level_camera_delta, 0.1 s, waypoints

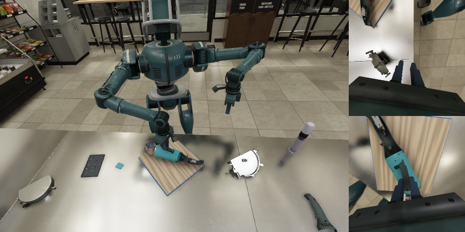R -90 738 574, -1 100 0, -56 0 -83, 16. L 260 598 698, 0 100 1, 36 0 93, 20. Base. Camera 1618, -4 67 74, 100 6 0

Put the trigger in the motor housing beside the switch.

R532501494499488499484 L500500499499500499500 B500500500
